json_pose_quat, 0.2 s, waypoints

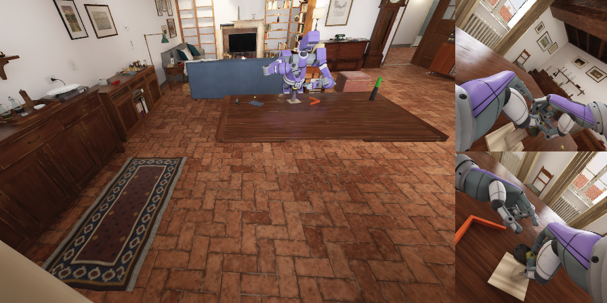R 527 -128 895, 1 0 -100, 98 20 1, 6, tips 17 32 106, 18 62 108, 7 44 67, -10 42 59. L 552 -71 938, -27 -95 -13, -96 28 -2, 24, tips 15 -20 124, 15 -74 125, 6 -44 75, -10 -40 66. Base. Camera 2521 -705 1571, -80 -7 -59, -5 100 -5
{"right": {"position": [0.527, -0.128, 0.895], "rotation": [0.004, 0.634, 0.774, 0.005], "gripper": 0.006, "thumb": [0.017, 0.032, 0.106], "index": [0.018, 0.062, 0.108], "middle": [0.007, 0.044, 0.067], "ring": [-0.010, 0.042, 0.059]}, "left": {"position": [0.552, -0.071, 0.938], "rotation": [0.521, 0.448, -0.605, 0.402], "gripper": 0.024, "thumb": [0.015, -0.020, 0.124], "index": [0.015, -0.074, 0.125], "middle": [0.006, -0.044, 0.075], "ring": [-0.010, -0.040, 0.066]}, "base": [0.000, 0.000, 0.000]}

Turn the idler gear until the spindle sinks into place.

{"right": {"position": [0.527, -0.128, 0.894], "gripper": 0.011, "thumb": [0.018, 0.029, 0.106], "index": [0.018, 0.067, 0.108], "middle": [0.007, 0.044, 0.070], "ring": [-0.010, 0.041, 0.062]}, "left": {"position": [0.553, -0.071, 0.938], "rotation": [0.521, 0.447, -0.605, 0.403], "middle": [0.006, -0.043, 0.075], "ring": [-0.010, -0.041, 0.065]}}
